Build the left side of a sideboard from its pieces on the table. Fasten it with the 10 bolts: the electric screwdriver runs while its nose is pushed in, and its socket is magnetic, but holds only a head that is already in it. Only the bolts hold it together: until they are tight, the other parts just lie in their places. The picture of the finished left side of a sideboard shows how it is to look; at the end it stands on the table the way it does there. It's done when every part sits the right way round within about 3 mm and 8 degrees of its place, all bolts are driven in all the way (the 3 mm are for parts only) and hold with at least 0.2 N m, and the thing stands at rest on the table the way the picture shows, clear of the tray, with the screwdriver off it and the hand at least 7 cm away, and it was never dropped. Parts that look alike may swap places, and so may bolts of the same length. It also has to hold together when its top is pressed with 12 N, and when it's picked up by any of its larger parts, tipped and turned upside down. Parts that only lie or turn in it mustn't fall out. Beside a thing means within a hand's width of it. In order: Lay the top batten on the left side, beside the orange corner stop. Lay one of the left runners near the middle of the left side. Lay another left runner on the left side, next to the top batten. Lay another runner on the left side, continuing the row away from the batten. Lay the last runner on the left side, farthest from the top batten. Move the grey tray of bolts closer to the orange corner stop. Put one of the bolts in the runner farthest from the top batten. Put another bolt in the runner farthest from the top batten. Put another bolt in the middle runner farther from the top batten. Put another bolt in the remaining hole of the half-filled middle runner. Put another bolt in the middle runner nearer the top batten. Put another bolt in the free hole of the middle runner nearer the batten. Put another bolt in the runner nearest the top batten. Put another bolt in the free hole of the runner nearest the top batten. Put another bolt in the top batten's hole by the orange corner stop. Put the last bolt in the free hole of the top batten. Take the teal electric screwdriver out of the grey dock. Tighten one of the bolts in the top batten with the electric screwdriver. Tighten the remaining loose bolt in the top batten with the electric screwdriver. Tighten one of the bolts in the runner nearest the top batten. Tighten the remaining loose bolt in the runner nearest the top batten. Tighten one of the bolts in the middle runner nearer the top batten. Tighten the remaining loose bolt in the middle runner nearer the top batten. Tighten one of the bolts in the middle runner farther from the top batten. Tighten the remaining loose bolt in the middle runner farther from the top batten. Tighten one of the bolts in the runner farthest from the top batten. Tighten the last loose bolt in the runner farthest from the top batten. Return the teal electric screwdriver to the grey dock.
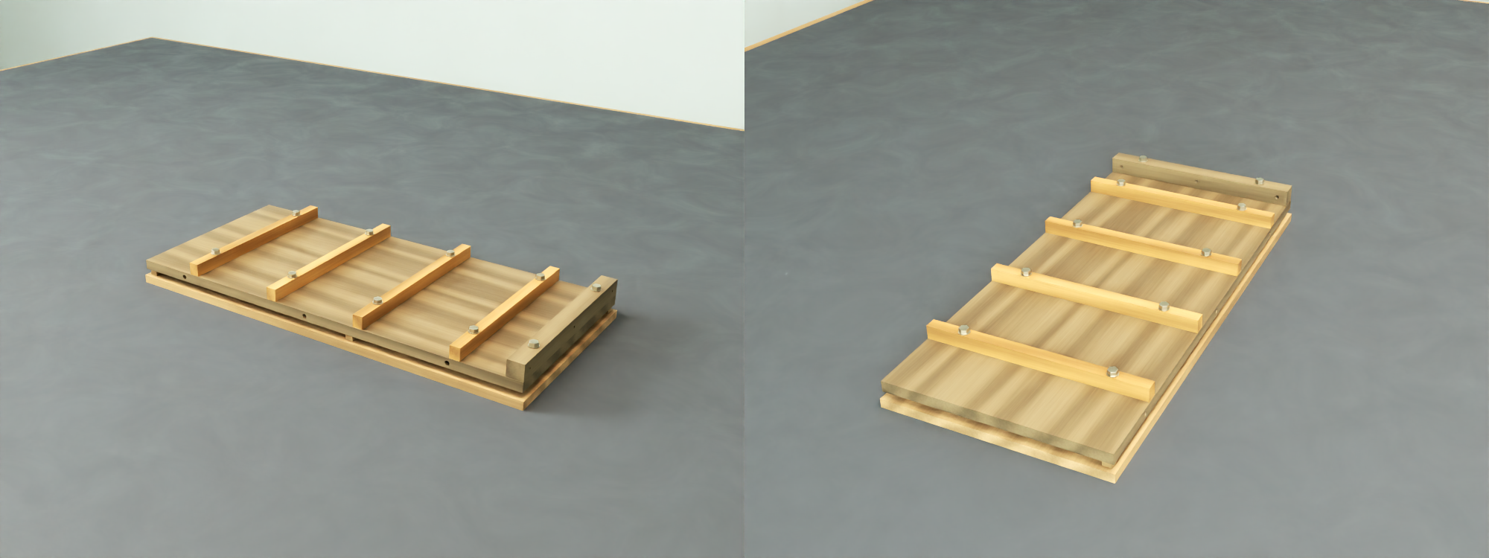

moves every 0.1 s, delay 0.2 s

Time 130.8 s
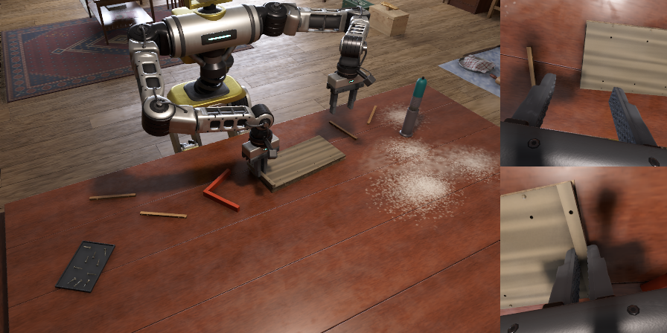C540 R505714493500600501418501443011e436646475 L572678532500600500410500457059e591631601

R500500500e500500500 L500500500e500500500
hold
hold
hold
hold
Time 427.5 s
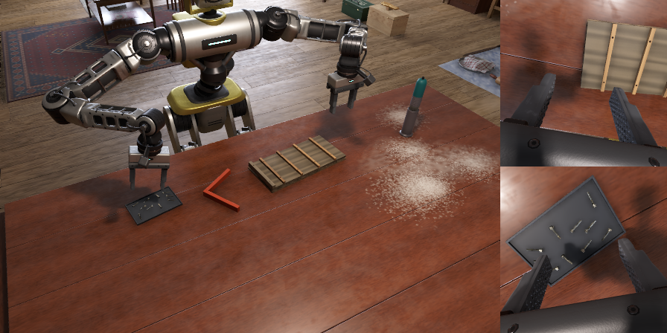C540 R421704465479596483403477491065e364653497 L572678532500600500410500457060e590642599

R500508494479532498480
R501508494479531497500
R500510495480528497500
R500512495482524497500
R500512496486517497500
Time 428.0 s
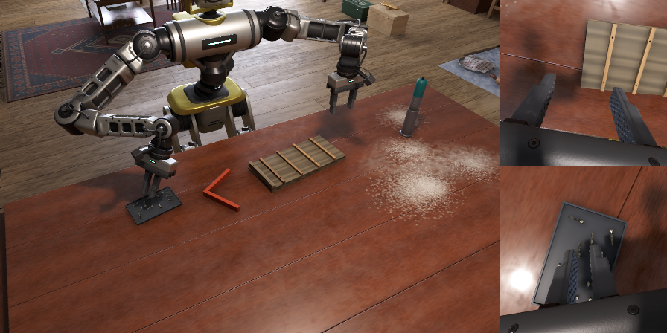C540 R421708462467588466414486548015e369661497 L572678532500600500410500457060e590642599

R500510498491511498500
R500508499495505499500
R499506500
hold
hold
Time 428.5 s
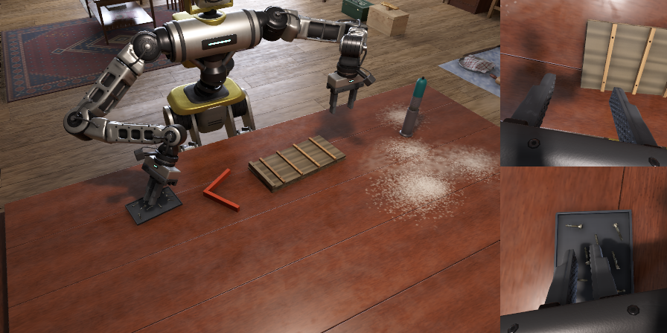C540 R421713461460582458427500569015e372668499 L572678532500600500410500457060e590642599

hold
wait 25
R500503500e499497497
R500509500
R499515500e499498499
R499515500
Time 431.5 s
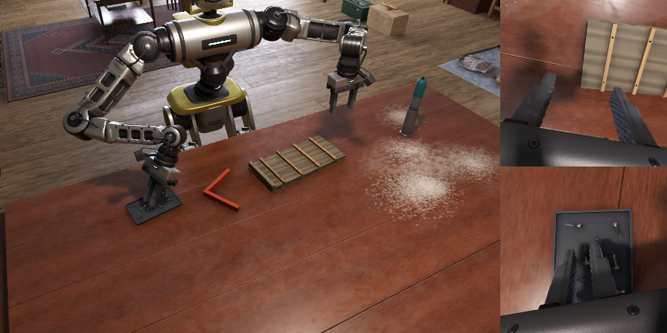C540 R421714461461582458427500568015e372667498 L572678532500600500410501457060e590642599

R499508499
hold
R499505500501500499500
hold
hold
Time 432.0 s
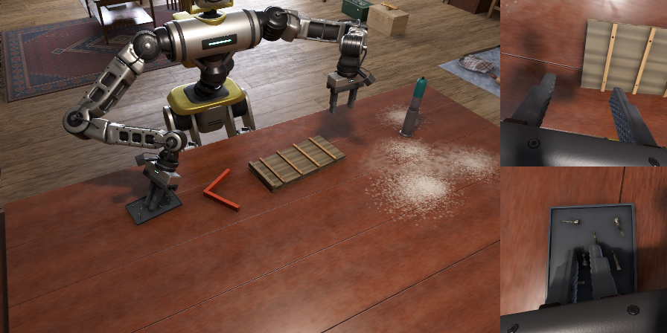C540 R421718461460582458427500569015e372667498 L572678532500600500410500457060e590642599

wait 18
R499505500501500500485
hold
hold
hold
hold
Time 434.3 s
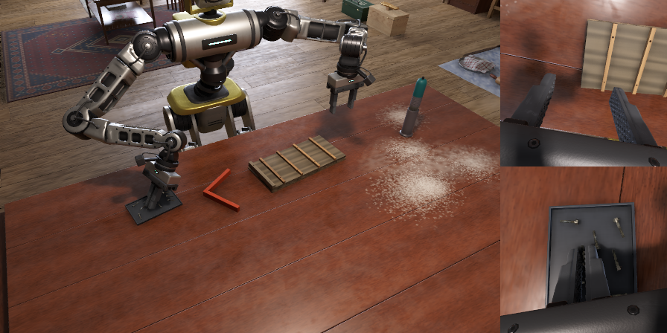C540 R421718461461582458427500569006e372667498 L572678532500600500410500457060e590642599

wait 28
R499502500
R500499500
R503493502501500499500
R509485505501500497500
R519482509502501494500e508501493
R531483512504502492500
R540485515505502490500
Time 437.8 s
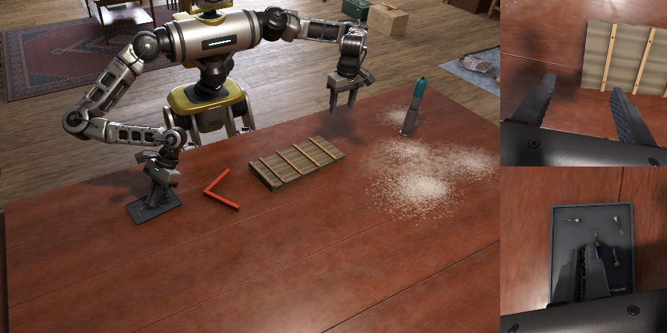C540 R423714463464584460427501569006e373667497 L572678532500600500410501457060e590642599

R546487517505502488500e527508487
R548489517506502486500e528501483
R550490518507502486500e530501483
R550492519507503486500e530499483
R551492519507503486500e529493482
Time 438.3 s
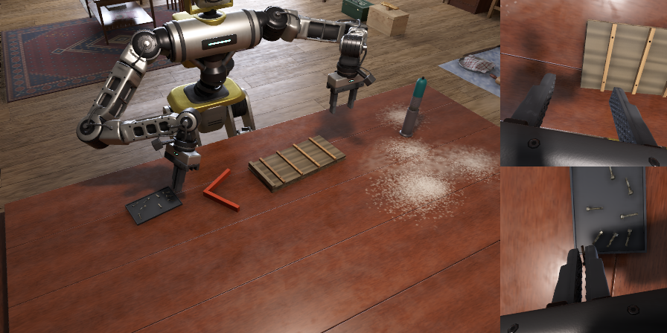C540 R444707470479592468431509572006e385670491 L572678532500600500410500457060e590642599

R550493519508503486500e528491484
R549494519508503487500
R548495519508503487500
R549496519508502486500e529511502
R550497520508502486500
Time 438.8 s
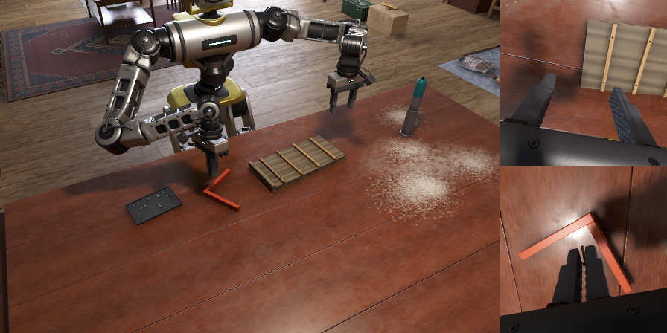C540 R471702480501598482438515577006e402669483 L572678532500600500410501457060e590642599

R550498521508503487500
R550499520509503487500
R551498519509503487500
R550498518509503488500
R549499518509503488500
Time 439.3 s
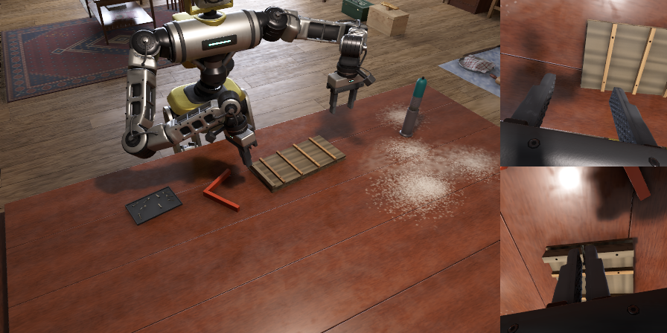C540 R501701492527596499447516583006e422677487 L572678532500600500410501457060e590642599

R548500518509502487500
R547500519510502487500
R548500519510503488500
R550502518510503489500
R551503518510502488500
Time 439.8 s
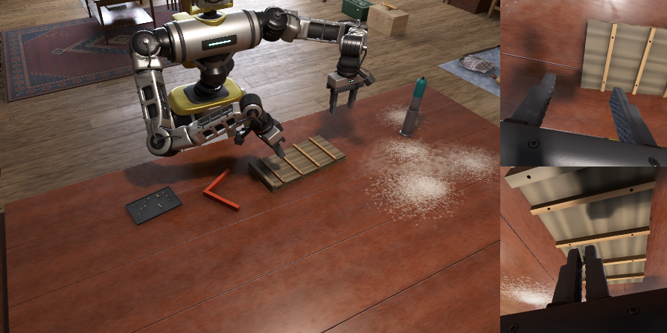C540 R525700502546588512454512588006e434681494 L572678532500600500410501457060e590642599

R550504519510502488500
R546506518510502489500e523501518
R540508515509501491500
R530511511506501493500
R520513508504501495500e508501509
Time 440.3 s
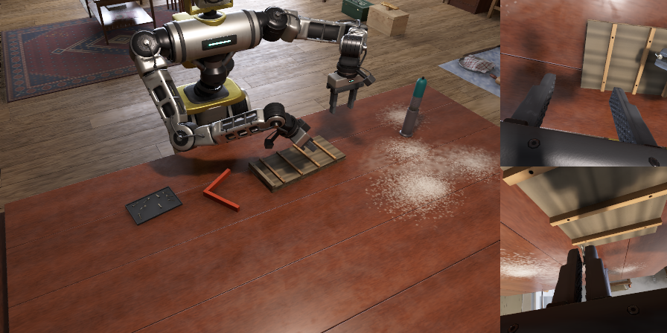C540 R554702513564572527459502591006e451683506 L572678532500600500410501457060e590642599

R510512504502501497500
R503509500
R499506500
hold
hold
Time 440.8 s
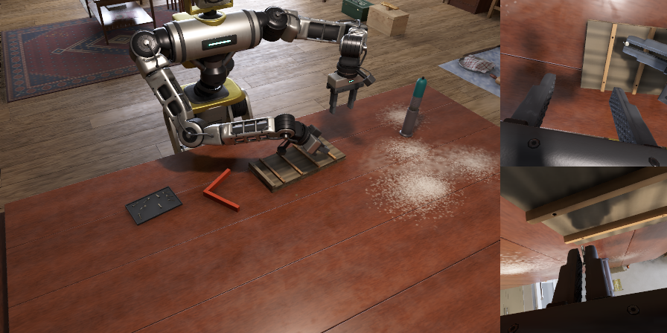C540 R561708516569566530461499592006e453684509 L572678532500600500410501457060e590642599

R500500500
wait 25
R501500500
R505502501501500500500
R511504504
R513504506502500501500
R509503504e510497508
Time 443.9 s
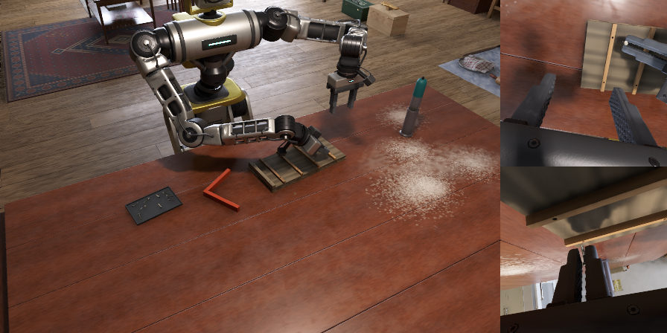C540 R562709516569566531461499592006e455683510 L572678532500600500410501457060e590642599

hold
hold
hold
hold
hold
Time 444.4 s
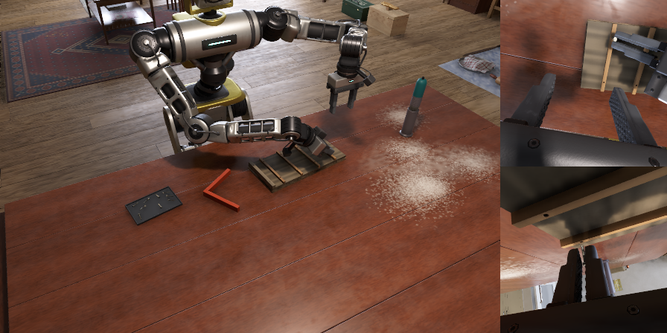C540 R566710518568566531461497592006e458682512 L572678532500600500410500457060e590642599

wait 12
R500500500500498500500e502501503
hold
hold
R500500500500499500500
hold
R500500500
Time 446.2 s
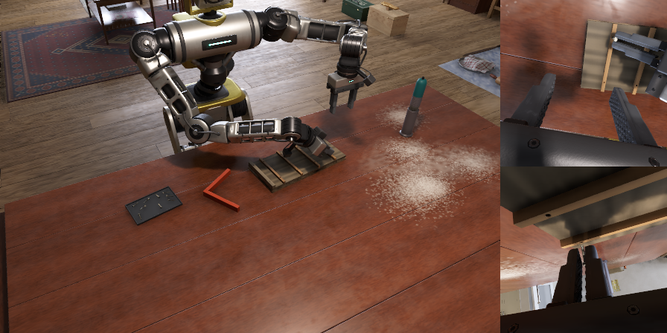C540 R566710518568566533459497591006e458682513 L572678532500600500410501457060e590642599

hold
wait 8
L500501500
R500502500 L500503500
R500505500e500506503 L500505500
R500507501 L500506500
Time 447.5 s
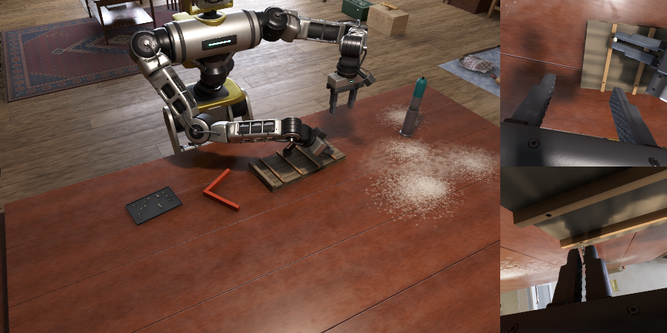C540 R566710518568566533458497591006e458682513 L572678532500600500410500457060e590642599

R500506501 L500505500
Re500504499 L500503500
R500501500
hold
hold
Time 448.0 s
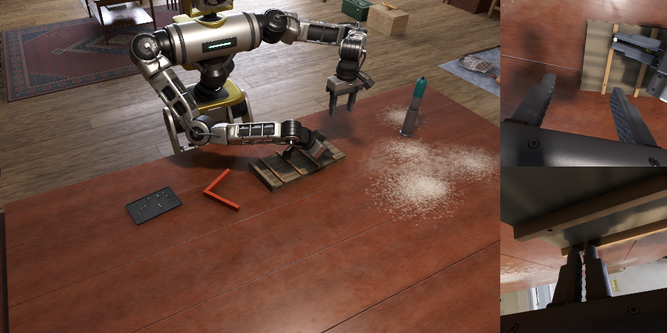C540 R565712518568566533458497591006e458684513 L572681532500600500410501457060e590644599

hold
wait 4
R500500500500500500514
R500500500500500500505
hold
hold
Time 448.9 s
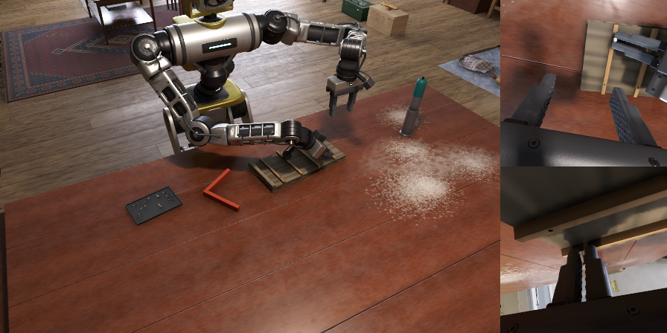C540 R565712518567566533458497591015e458685513 L572680532500600500410500457060e590644599

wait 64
R500499500 L500499500
R500493500e500494500 L500494500e500491501
R500486500e500486500 L500486500e500483501
R500482500e500481500 L500482500e500480501
R500485500e500483500 L500484500e500483501
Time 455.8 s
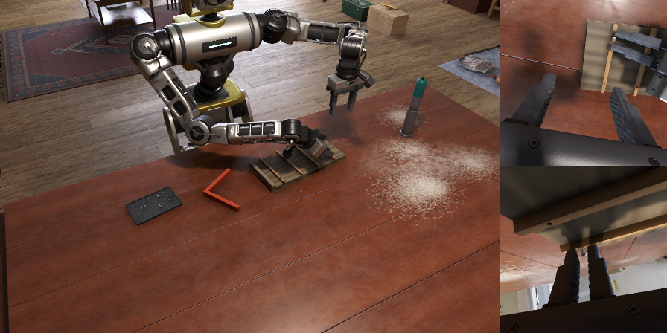C540 R566710518568566533458497591011e458684513 L572678532500600500410501457060e590643599

R500492500 L500491500
hold
R500500500 L500500500
hold
hold
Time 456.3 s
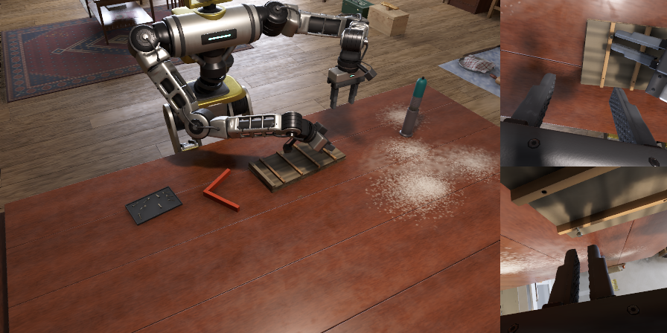C540 R565705518567566533458497591011e458678513 L572673532500600500410501457060e590636599

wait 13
R496499499499500501500
R491498497498500502500
R481498493496499504500
R472497489494499506500
R463495485492499507500
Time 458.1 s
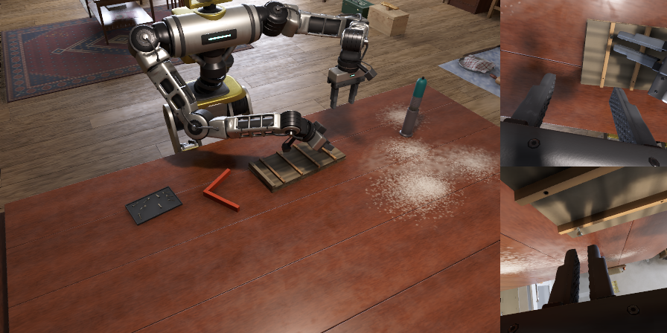C540 R564704517567567532458498591011e457678512 L572673532500600500410500457060e590637599

R457493482490498509504
R452494481490498510500e473499479
R451495481490498510500
R451497481490498511500
R451497481490498511500
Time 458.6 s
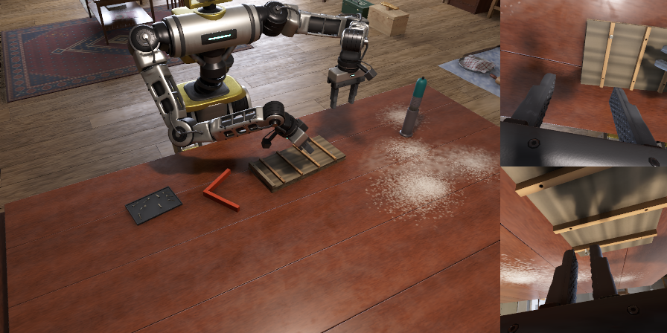C540 R541701508554581521455507589015e441680502 L572673532500600500410500457060e590636599

R450497480490497511500
R450498480490497511500e472492482
R450498481491497512500
R450499481491497512500
R450499481491497512500
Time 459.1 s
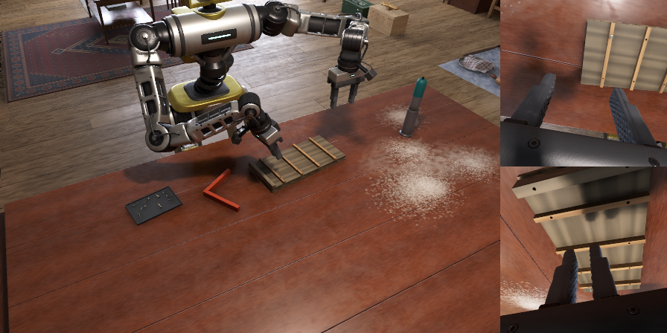C540 R514700498536593506449514585015e426678493 L572673532500600500410500457060e590636599

R448500481491497512500
R448501482491497512500e467489489
R448502482492497512500
R450503482492497512500
R451504482492497513500
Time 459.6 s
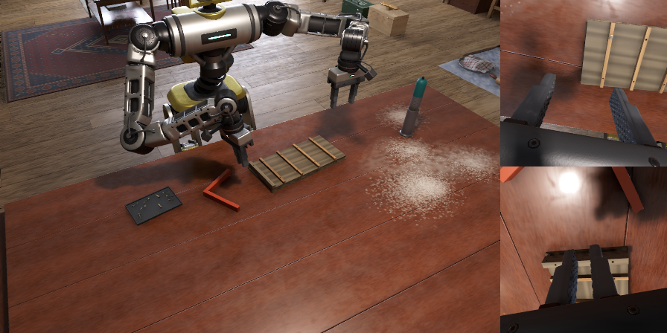C540 R486700488516598491442516580015e409673488 L572673532500600500410500457060e590636599

R451504482492497513500e465477492
R450503481493497512500
R450503481493498512500e465478499
R451504482493498512500
R452506482493498513500
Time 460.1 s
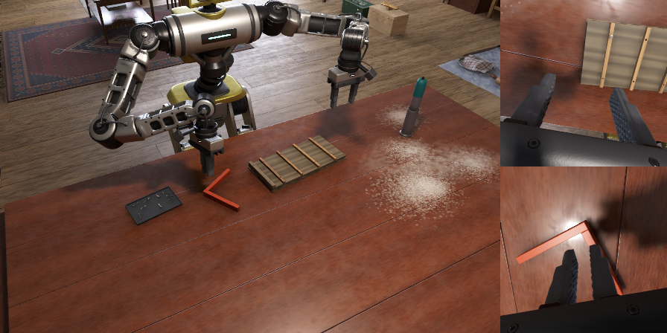C540 R462702479497598479435514574015e394665486 L572673532500600500410500457060e590636599

R452508482494498513500
R452510482494498513500
R453510482494498512500
R455511484495498512500
R459511485495498511500
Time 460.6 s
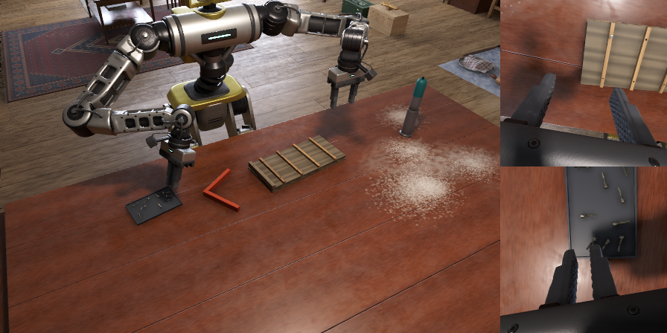C540 R435706469476591466429507570015e377656490 L572673532500600500410500457060e590636599

R469511488496498508500
R479510492497499505500e492493503
R490509496
R498507498499500501500
R500504500
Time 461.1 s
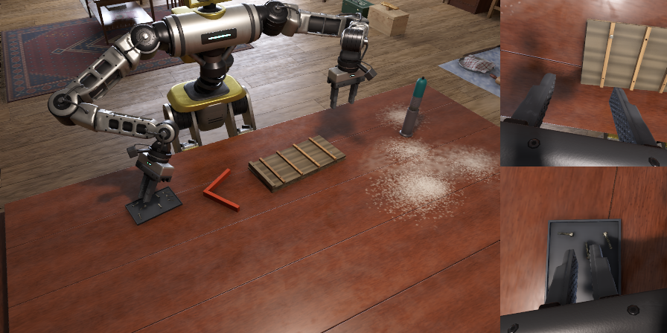C540 R416712462462582458426500567015e367650495 L572673532500600500410500457060e590637599

hold
hold
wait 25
R500503500
R500509500e502499498
R500514500e504497496
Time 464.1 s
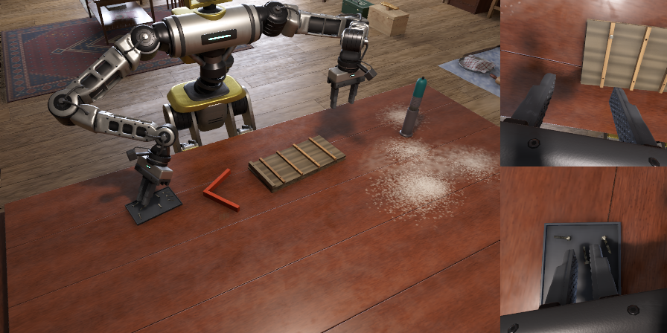C540 R416714462462582458426500568015e368651495 L572673532500600500410500457060e590637599

R500511499
R500506499
hold
hold
hold
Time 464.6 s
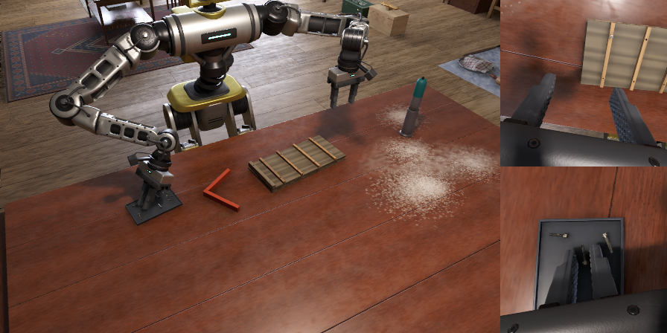C540 R416718461461582457426500568015e369651494 L572673532500600500410500457060e590636599

hold
hold
hold
hold
hold
hold
hold
hold
hold
hold
hold
hold
hold
hold
hold
hold
hold
hold
hold
R500502500501500500485
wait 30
R499499500
R500496500
R503490502500500499500
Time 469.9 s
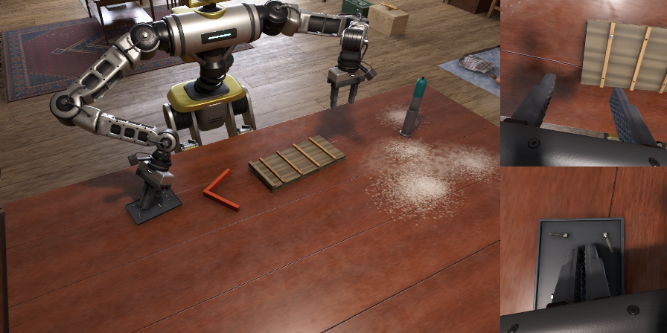C540 R416718461461582458426500568006e369651493 L572673532500600500410500457060e590636599

R509485506501500497500
R518484511503501495500
R529484515505501492500
R538486519507501490500e516505488
R543487522508501489500
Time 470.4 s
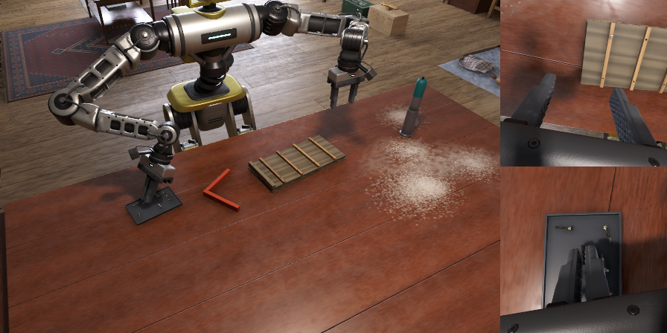C540 R421712465466585461427502568006e370650492 L572673532500600500410501457060e590636599

R545488524508502488500
R547490526508502488500
R547492527508501488500
R547493527508502488500e529514492
R547494526509502487500
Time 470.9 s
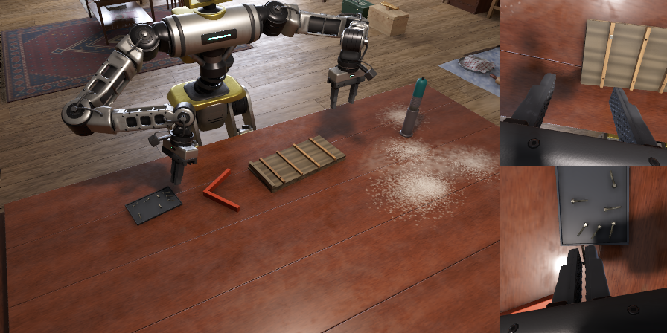C540 R443705476483595473429507570006e381655487 L572673532500600500410501457060e590636599

R547494525509502487500
R547495526509502488500
R547497526510502488500
R547497526510502488500
R547496526509501488500e529512503
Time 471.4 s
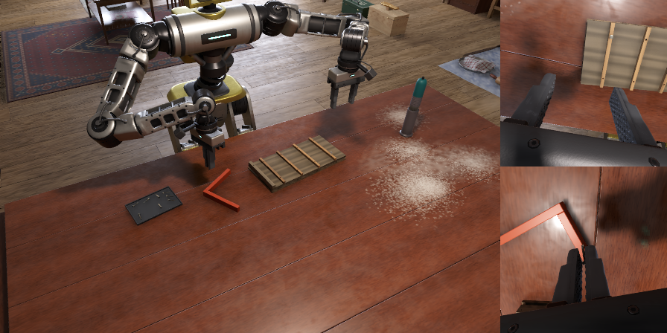C540 R471702492506599491435511575006e401666485 L572673532500600500410501457060e590636599

R548497526509501488500
R548499525510502488500
R547499525510502488500
R547499525510502488500
R547500526510502488500e526512512
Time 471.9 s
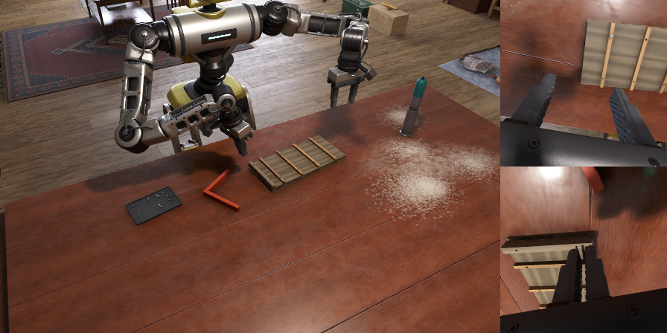C540 R497700506527596509439510579006e417673488 L572673532500600500410501457060e590636599

R546501526510502489500
R546502526510501489500
R547503525511501489500
R547503525511502489500
R547503525511502489500e523508521
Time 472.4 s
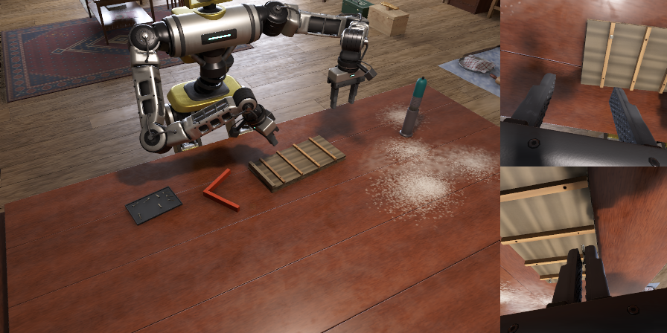C540 R520700519545586524443507582006e429679495 L572673532500600500410501457060e590636599

R543505524510501489500
R538509521509501491500
R529512515507501493500
R518512510504501495500
R508511505
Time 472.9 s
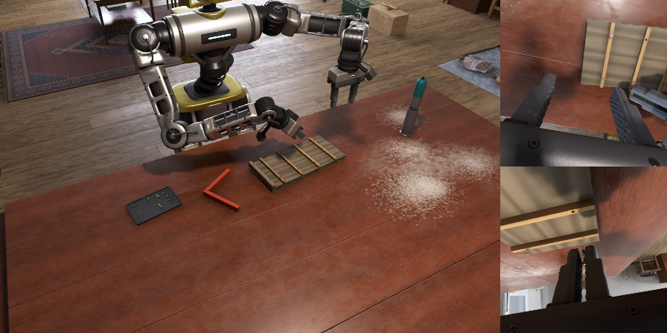C540 R545704533561569539446500584006e443684508 L572673532500600500410501457060e590636599

R503509502500500499500
R501506500
hold
hold
hold
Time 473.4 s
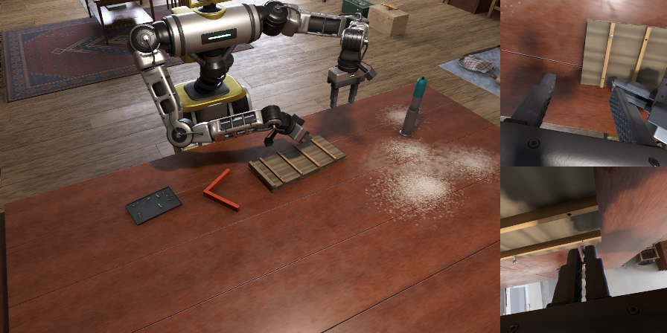C540 R549708535564566540447500585006e443685511 L572673532500600500410500457060e590636599

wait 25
R501500501
R505502503
R511504506499500499500
R512504507498500499500e510502511
R507502506
R502501502
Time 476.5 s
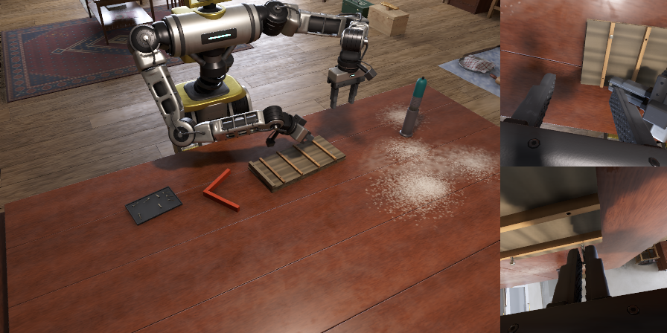C540 R552709536564566540446501584006e446685513 L572673532500600500410501457060e590636599

hold
hold
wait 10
R500502500 L500503500
R500505500e500505501 L500505500e500505501
R500507500 L500507500
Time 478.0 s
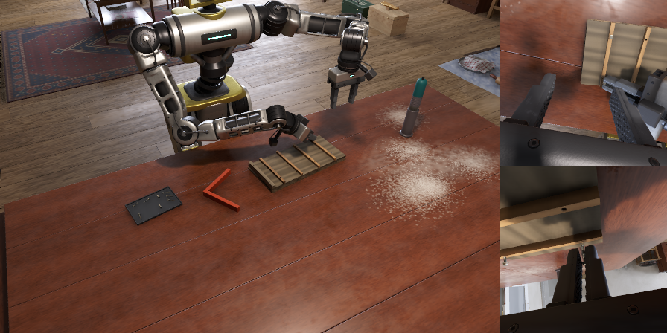C540 R553710537564566539447502585006e447685514 L572673532500600500410500457060e590636599

R500506500e500508500 L500506500e500507500
R500504500 L500504500
hold
hold
hold
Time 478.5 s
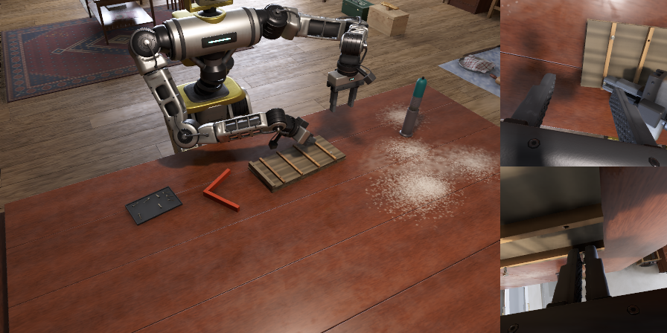C540 R553712537564566539447502585006e447688514 L572676532500600500410501457060e590639599

R500500500
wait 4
R500500500500500500515
R500500500500500500505
hold
hold
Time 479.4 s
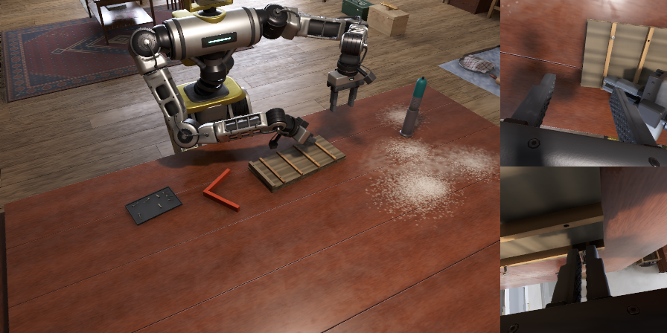C540 R553712537564566539447502585021e447688514 L572676532500600500410500457060e590639599

hold
hold
hold
hold
hold
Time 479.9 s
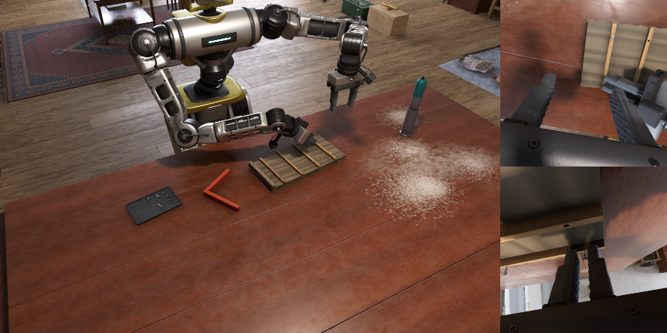C540 R553712537564566539447502585011e447688514 L572676532500600500410500457060e590639599

hold
hold
hold
hold
hold
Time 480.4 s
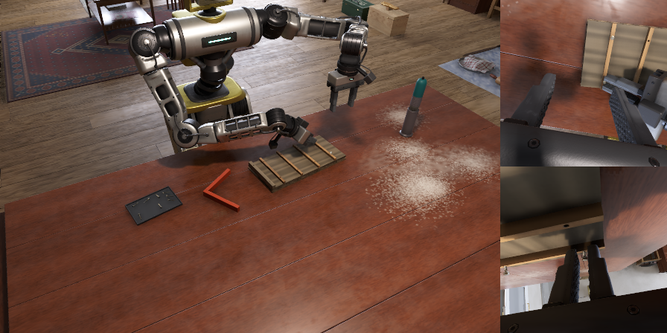C540 R553712537564566539447502585011e447688514 L572676532500600500410500457060e590639599

hold
hold
hold
hold
hold
